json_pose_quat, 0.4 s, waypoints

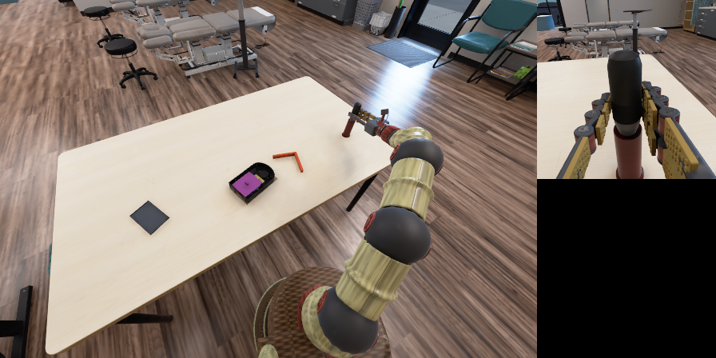R 879 -400 149, 95 26 -19, 26 -96 0, 36. Base. Camera 52 176 794, 58 -8 -81, -13 -99 0
{"arm": {"position": [0.879, -0.400, 0.149], "rotation": [0.084, -0.764, -0.103, -0.632], "gripper": 0.036}, "base": [0.000, 0.000, 0.000]}

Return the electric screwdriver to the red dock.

{"arm": {"position": [0.880, -0.400, 0.149], "gripper": 0.056}}
